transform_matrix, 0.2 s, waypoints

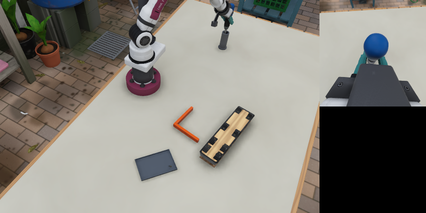R 240 467 929, 13 63 -77, 98 -21 -1, 29. Camera 539 -804 1764, -31 55 -78, 87 49 1
matrix: 0.167 0.977 0.132 0.240 0.750 -0.213 0.626 0.467 0.640 -0.005 -0.769 0.929; gripper: 0.029

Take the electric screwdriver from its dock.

matrix: 0.166 0.977 0.133 0.239 0.750 -0.213 0.627 0.468 0.641 -0.005 -0.768 0.966; gripper: 0.000
